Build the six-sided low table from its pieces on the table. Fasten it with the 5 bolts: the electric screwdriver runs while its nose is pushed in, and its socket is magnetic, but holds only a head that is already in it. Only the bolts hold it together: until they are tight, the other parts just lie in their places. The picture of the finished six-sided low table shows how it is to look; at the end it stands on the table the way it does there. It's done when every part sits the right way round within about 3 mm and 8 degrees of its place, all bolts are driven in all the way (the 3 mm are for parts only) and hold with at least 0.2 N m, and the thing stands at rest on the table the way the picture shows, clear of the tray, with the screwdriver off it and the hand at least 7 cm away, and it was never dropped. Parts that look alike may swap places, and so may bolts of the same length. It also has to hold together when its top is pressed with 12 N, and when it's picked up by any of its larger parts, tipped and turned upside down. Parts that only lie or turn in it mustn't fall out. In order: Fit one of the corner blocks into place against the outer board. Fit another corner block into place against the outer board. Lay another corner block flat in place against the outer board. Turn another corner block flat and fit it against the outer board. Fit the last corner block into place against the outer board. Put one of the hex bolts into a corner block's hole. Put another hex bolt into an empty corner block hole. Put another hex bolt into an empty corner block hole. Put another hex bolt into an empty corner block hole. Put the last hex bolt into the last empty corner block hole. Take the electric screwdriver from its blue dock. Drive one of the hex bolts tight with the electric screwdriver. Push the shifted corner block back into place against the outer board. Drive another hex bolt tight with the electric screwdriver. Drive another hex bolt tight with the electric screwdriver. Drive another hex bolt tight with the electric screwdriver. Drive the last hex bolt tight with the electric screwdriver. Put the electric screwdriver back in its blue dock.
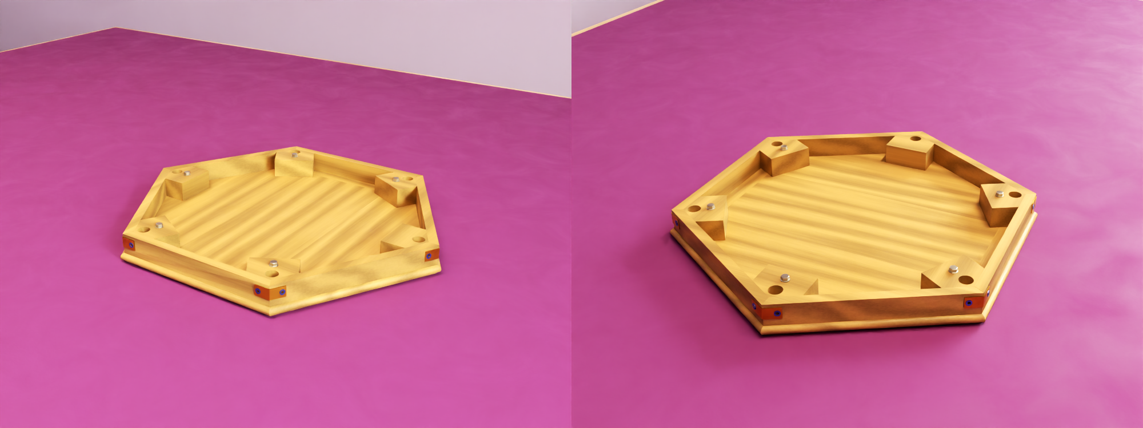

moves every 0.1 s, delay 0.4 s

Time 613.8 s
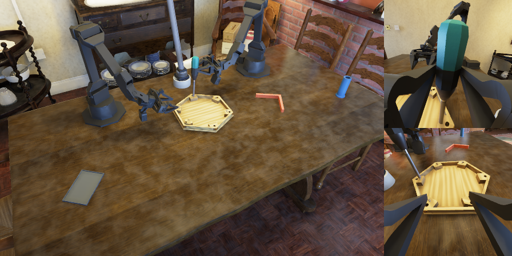C541 R484687513576550541549498413066 L504665556408497460460503592034

L503511498
hold
hold
hold
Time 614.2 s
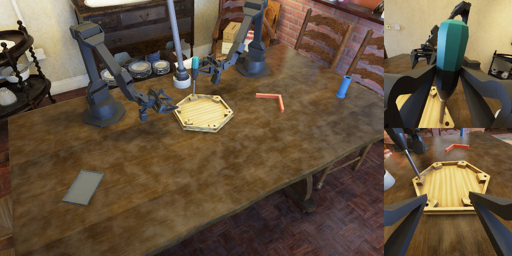C541 R484687513576550541549498413066 L504665556408497460460503592034

hold
hold
hold
hold
